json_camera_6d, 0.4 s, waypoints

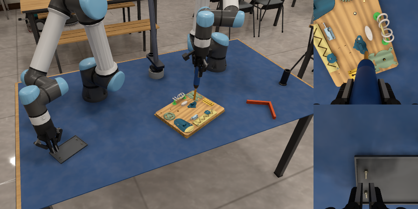R -458 192 1152, 14 85 51, 65 -47 60, 8. L 213 -170 1325, -1 78 63, -36 -59 72, 32. Camera 925, 1 -78 -63
{"right": {"position": [-0.458, 0.192, 1.152], "rotation": [-0.747, -0.253, 0.615, 0.651, -0.468, 0.598], "gripper": 0.008}, "left": {"position": [0.213, -0.170, 1.325], "rotation": [-0.931, 0.222, -0.290, -0.365, -0.591, 0.719], "gripper": 0.032}}

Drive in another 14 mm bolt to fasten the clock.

{"right": {"position": [-0.458, 0.192, 1.151], "rotation": [-0.742, -0.259, 0.618, 0.655, -0.475, 0.587], "gripper": 0.009}, "left": {"position": [0.213, -0.165, 1.329], "rotation": [-0.931, 0.222, -0.291, -0.365, -0.590, 0.720], "gripper": 0.000}}
